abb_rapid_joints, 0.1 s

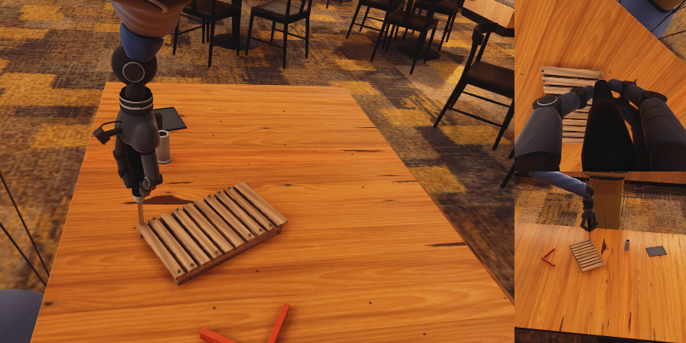R joints 88 30 -118 124 -66 -16 61, 525 -97 155, -3 1 -100, -50 87 2, 16, tips 0 -20 175, 15 22 178, -15 15 175. Torso joints 875. Base. Camera 592 -812 708, 20 79 -58, 98 -18 10
MoveAbsJ [88.0,29.8,-117.7,123.6,-66.4,-15.7,60.8], vmax, fine, tool0;
g_MoveTo 15.6;
Set_thumb [0.0,-19.8,175.3];
Set_index [15.2,21.5,177.9];
Set_middle [-15.2,15.2,175.4];
Set_torso [875.3];
Set_base [0.0,0.0,0.0];

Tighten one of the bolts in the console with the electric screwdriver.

MoveAbsJ [87.2,29.7,-118.0,122.8,-66.0,-16.0,60.1], vmax, fine, tool0;
g_MoveTo 0.9;
Set_thumb [0.0,-0.6,166.9];
Set_index [15.2,3.1,171.0];
Set_middle [-15.2,5.6,172.0];
Set_base [-0.1,0.0,0.0];
